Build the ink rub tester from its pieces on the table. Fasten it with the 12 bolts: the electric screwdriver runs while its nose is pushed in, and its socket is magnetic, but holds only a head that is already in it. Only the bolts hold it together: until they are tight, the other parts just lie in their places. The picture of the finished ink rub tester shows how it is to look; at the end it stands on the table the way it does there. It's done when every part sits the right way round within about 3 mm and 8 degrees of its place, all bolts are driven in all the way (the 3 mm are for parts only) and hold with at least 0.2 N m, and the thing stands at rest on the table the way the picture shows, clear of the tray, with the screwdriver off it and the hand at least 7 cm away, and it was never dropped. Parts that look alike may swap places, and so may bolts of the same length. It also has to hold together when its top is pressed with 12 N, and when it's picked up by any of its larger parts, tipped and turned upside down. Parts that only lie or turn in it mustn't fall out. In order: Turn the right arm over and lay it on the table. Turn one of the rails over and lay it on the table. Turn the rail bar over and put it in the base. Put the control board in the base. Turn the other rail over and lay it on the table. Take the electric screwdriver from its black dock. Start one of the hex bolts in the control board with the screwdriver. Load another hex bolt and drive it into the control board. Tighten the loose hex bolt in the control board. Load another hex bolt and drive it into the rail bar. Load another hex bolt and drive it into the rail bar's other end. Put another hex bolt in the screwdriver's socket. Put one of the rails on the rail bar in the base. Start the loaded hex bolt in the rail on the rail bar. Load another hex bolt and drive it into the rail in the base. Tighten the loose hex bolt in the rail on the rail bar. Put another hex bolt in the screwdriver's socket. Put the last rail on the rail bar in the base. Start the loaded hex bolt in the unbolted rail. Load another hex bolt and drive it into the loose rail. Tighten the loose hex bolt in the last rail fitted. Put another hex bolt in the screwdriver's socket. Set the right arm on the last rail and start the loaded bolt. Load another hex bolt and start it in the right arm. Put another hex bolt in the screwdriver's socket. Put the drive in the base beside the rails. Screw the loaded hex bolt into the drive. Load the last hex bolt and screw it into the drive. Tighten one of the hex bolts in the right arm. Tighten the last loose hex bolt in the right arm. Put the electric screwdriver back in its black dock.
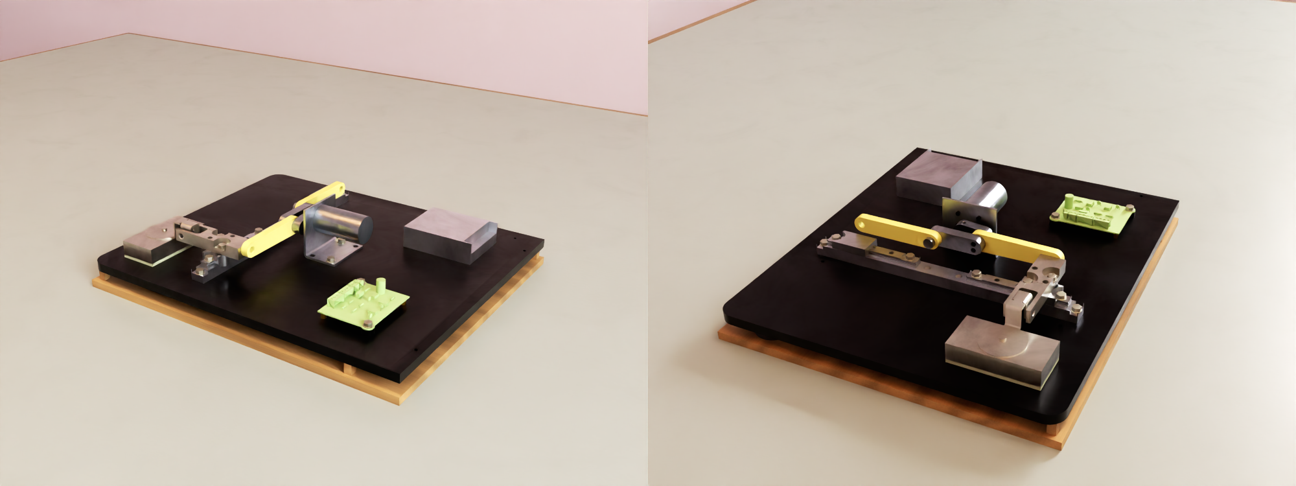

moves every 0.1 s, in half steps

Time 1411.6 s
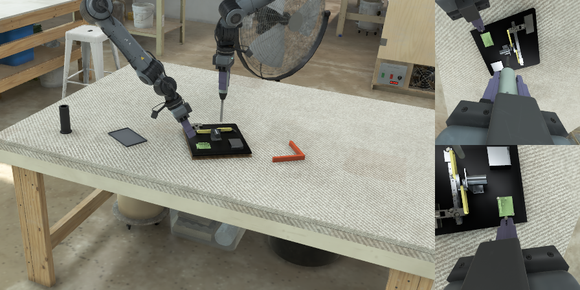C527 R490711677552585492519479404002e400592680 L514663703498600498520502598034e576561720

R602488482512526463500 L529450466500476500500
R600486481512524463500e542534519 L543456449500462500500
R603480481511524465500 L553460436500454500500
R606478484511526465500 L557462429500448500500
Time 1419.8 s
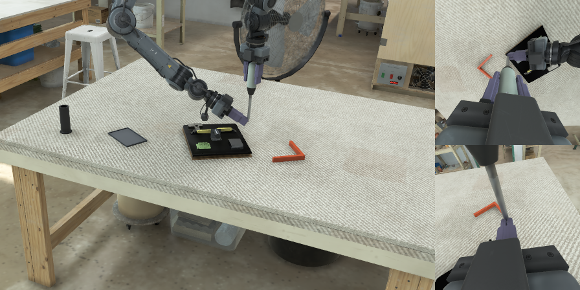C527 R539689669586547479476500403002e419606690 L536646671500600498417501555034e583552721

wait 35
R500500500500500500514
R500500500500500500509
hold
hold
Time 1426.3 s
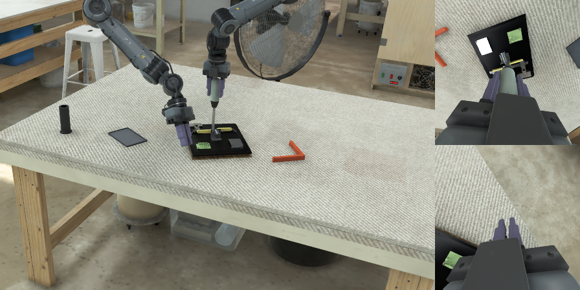C527 R484699632528582450431481431011e400596685 L504672697501600498402501522034e568572722

hold
hold
hold
hold
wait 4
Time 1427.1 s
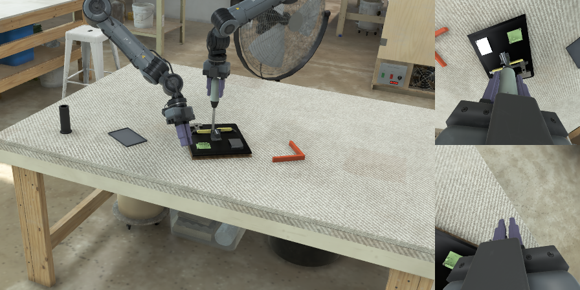C527 R484699632528582450431481431011e400596685 L504671697501600498402501522034e568572722

hold
hold
hold
hold
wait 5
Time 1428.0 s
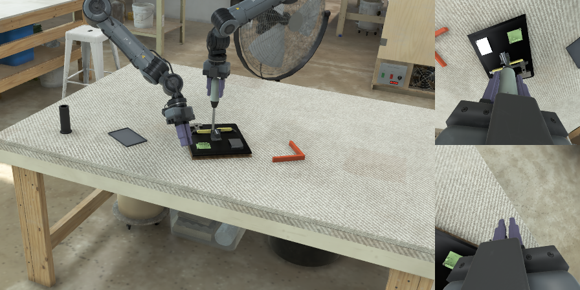C527 R484699632528582450431481431011e400596685 L504671697501600498402501522034e568572722

hold
hold
hold
hold
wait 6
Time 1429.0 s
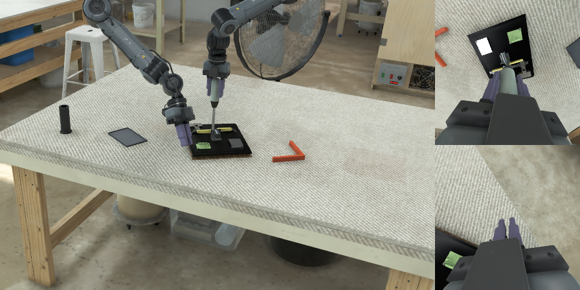C527 R484699632528582450431481431011e400596685 L504671697501600498402501522034e568572722

hold
hold
hold
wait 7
L500500500
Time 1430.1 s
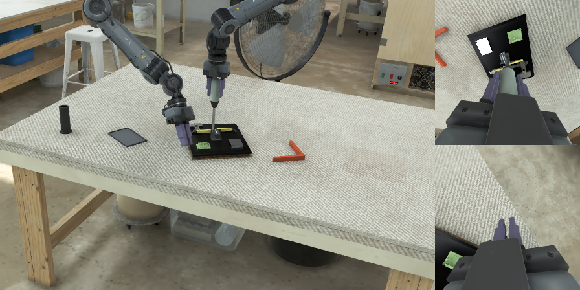C527 R484699632528582450431481431011e400596685 L504672697501600498402501522034e568572722

L500508500
L501518498
L499524497
L499526497
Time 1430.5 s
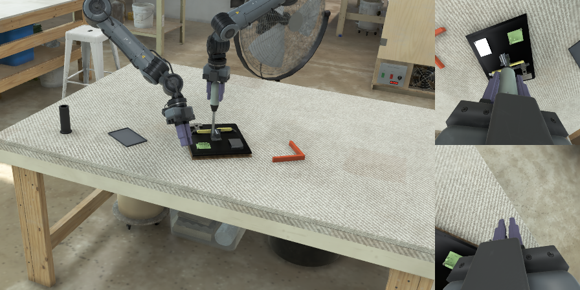C527 R484699632528582450431481431011e400596685 L504676696501600498402501522034e566573722

L500520500
L500512500
hold
hold
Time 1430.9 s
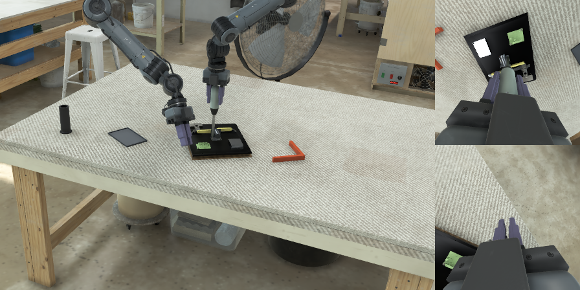C527 R484699632528582450431481431011e400596685 L504679696501600498402501522034e565575723

hold
hold
hold
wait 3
L503500499
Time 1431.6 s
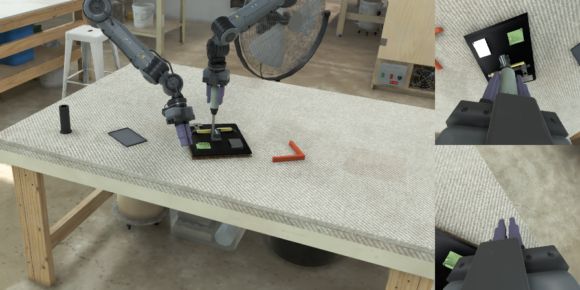C527 R484699632528582450431481431011e400596685 L504679696501600498402501522034e565575723

L503502499
L501504498
L498504499
L500504500
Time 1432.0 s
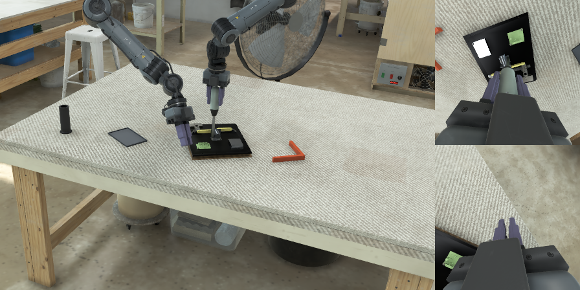C527 R484699632528582450431481431011e400596685 L504680696501600498402501522034e565576723

hold
hold
hold
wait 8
L500500500
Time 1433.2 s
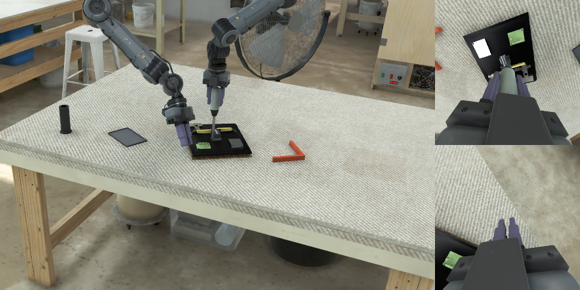C527 R484699632528582450431481431011e400596685 L504680696501600498402501522034e565576723

L499502502
L499502502
L500502500
L501502498
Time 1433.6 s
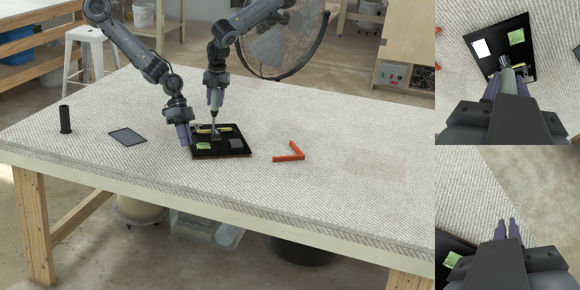C527 R484699632528582450431481431011e400596685 L504681696501600498402501522034e565576724

L500502500
hold
hold
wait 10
L500504500
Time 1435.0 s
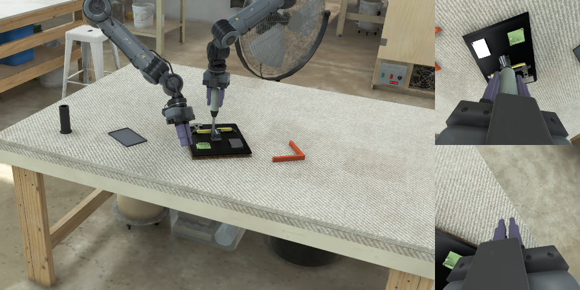C527 R484699632528582450431481431011e400596685 L504681696501600498402501522034e565576724

L500506500
L502506501
L502508501
hold
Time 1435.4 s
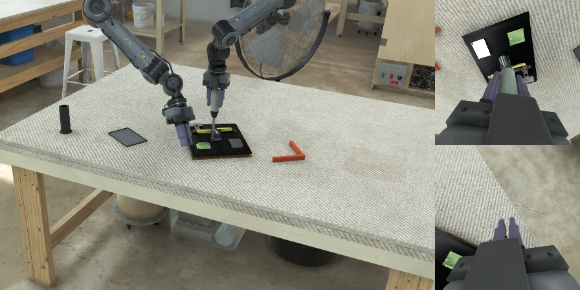C527 R484699632528582449431481431011e400596685 L504682696500600498402501522034e565577724

hold
hold
L499506502
hold
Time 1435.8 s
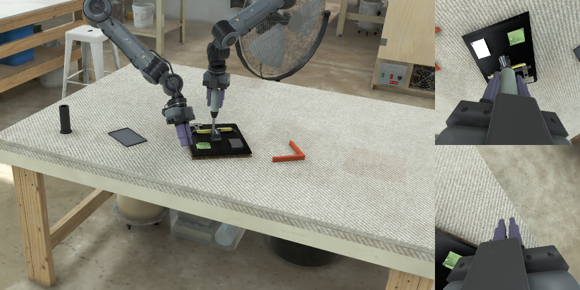C527 R484699632528582449431481431011e400596685 L504682696501600498402501522034e565577724

L500506500
hold
hold
L500506500498500499500
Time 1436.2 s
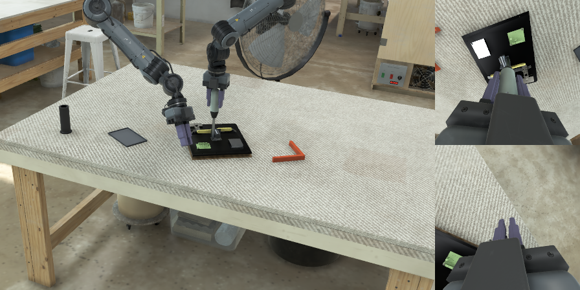C527 R484699632528582450431481431011e400596685 L504682696501600498402501522034e564577724

hold
hold
hold
hold
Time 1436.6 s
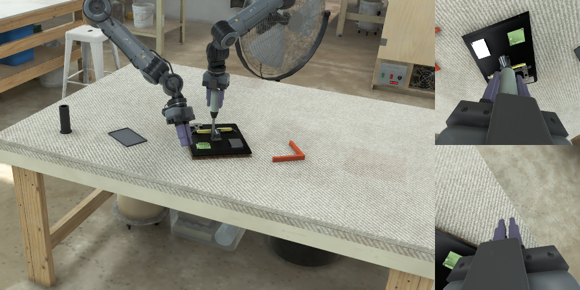C527 R484699632528582450431481431011e400596685 L504682696501600498402501522034e564577724

hold
hold
hold
hold
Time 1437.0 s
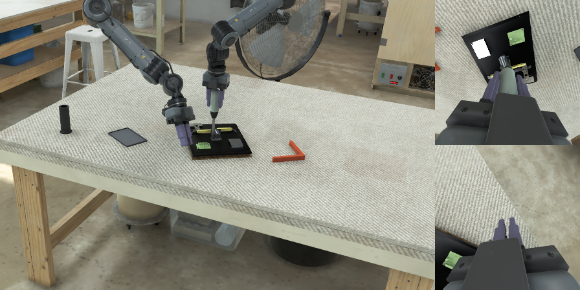C527 R484699632528582450431481431011e400596685 L504682696501600498402501522034e564577724

hold
hold
hold
hold
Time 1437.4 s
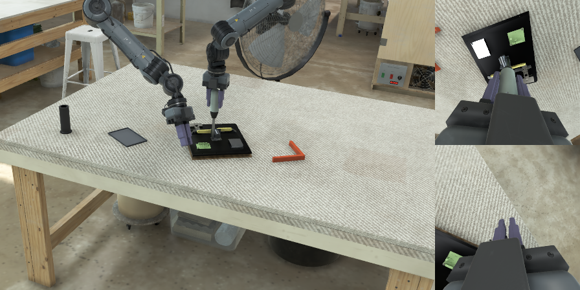C527 R484699632528582450431481431011e400596685 L504682696501600498402501522034e564577724

hold
hold
hold
hold
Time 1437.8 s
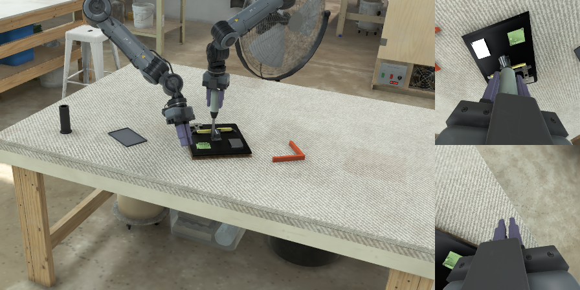C527 R484699632528582450431481431011e400596685 L504682696501600498402501522034e564577724

L502506501
L502508501
hold
L502508501
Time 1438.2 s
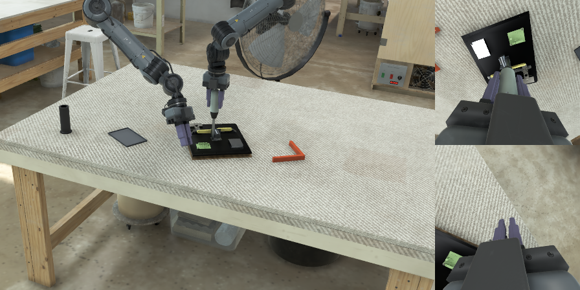C527 R484699632528582450431481431011e400596685 L504683696501600498402501522034e564577724

hold
hold
hold
hold
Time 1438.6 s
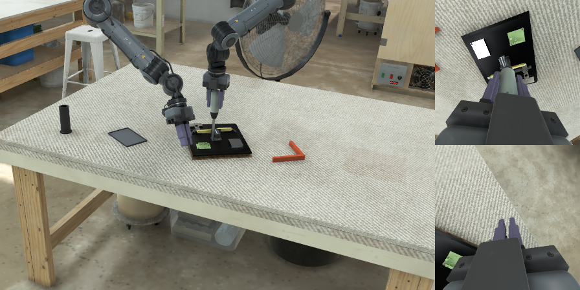C527 R484699632528582449431481431011e400596685 L504683696501600498402501522034e564577724

hold
L502506501
hold
hold
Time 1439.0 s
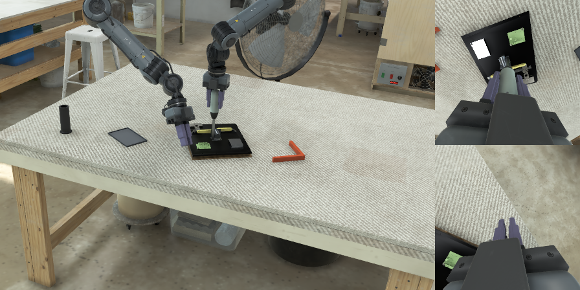C527 R484699632528582450431481431011e400596685 L504683696501600498402501522034e564577724

hold
L500508500
hold
hold
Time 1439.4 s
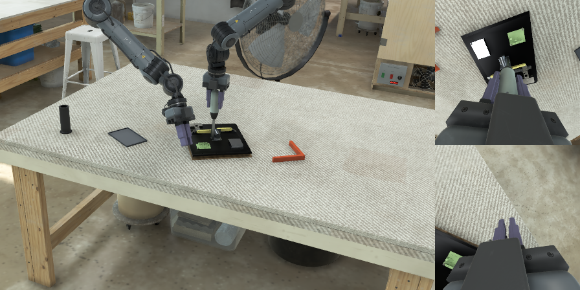C527 R484699632528582450431481431011e400596685 L504683696501600498402501521034e564578724

L502508501
hold
hold
hold
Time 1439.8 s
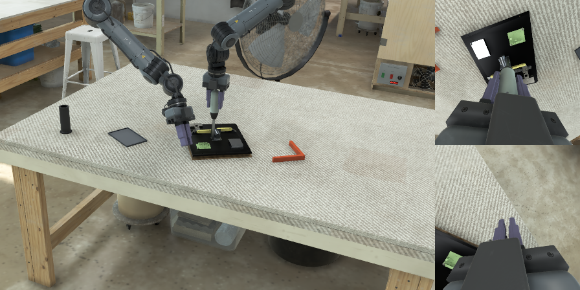C527 R484699632528582449431481431011e400596685 L504683696501600498402501522034e564578724

hold
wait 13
L503504499
L503496499
L503488499
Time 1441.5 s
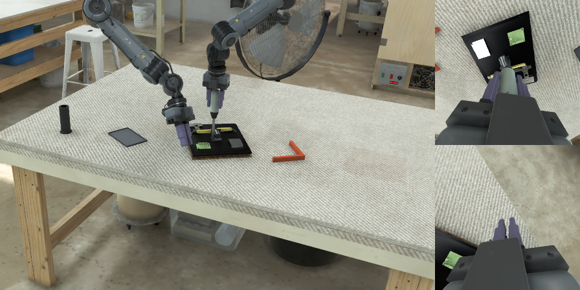C527 R484699632528582450431481431011e400596685 L504682696501600498402501522034e564577724

L502482501e506488494
L501474498
L501460498
L503454499
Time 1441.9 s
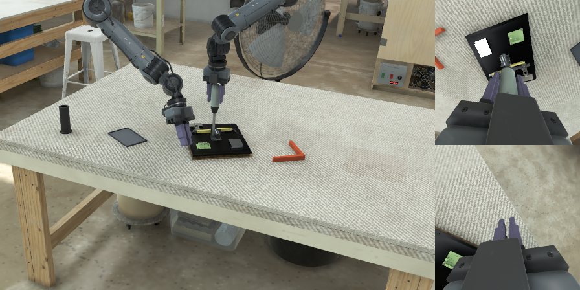C527 R484699632528582450431481431011e400596685 L504676696501600498402501522034e566574723

L501460498
L500472500
L497484501
hold
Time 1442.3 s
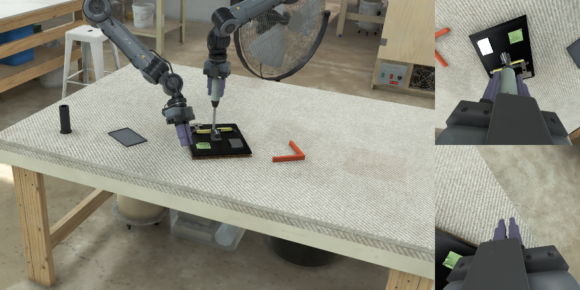C527 R484699632528582450431481431011e400596685 L504671696501600498402502522034e568572722

hold
hold
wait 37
L502498501500506500500
L505500503500516500500
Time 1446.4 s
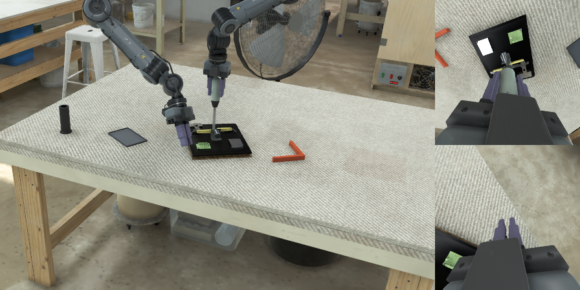C527 R484699632528582450431481431011e400596685 L504671696501600498403501523034e568572722

L512500507500528500500e509486496
L517500510500540500500
L519500511500550500500
L520500514500556500500
